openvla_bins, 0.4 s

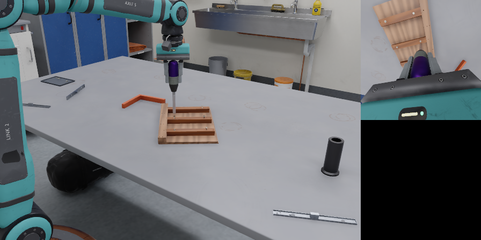R -24 -144 1195, 1 92 40, -100 1 0, 35. Base. Camera 526, -1 -91 -41

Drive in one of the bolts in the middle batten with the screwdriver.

128 128 128 128 128 128 57 128 128 128
